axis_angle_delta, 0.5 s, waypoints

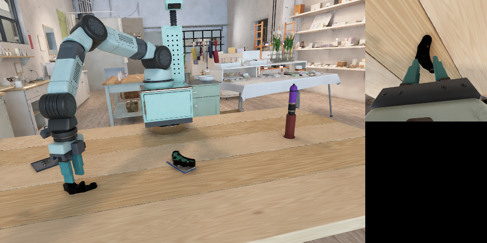R 479 -361 48, 0 0 -100, -91 41 0, 36. Camera 1149 -133 392, -94 18 -29, 20 98 -6

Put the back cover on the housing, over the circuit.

position: 0.1 0.1 -3.1
